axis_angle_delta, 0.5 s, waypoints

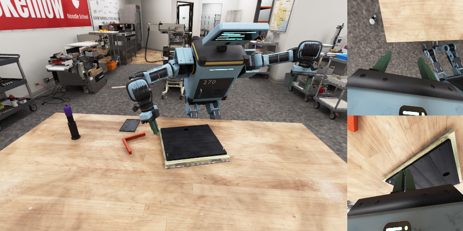R 529 -489 97, 18 28 -94, -87 48 -2, 6. L 440 371 257, 0 0 -100, -50 -86 0, 71. Base. Camera 1292 -552 594, -87 17 -47, 19 98 1

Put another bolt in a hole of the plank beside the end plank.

right position: 7.1 2.9 -2.0; rotation: 0.90 -0.43 -0.05 17.6; gripper: 0.0
left position: 0.0 0.0 0.0
base: 0.0 0.0 0.0
